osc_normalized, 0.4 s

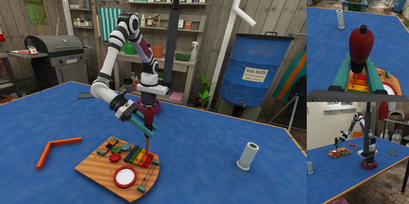R 395 168 157, -1 86 -50, 100 1 0, 29. Camera 786 292 485, -85 -28 -46, -34 94 7

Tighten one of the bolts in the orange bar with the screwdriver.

[0.000, 0.003, -0.005, 0.000, 0.000, 0.000, 0.52]
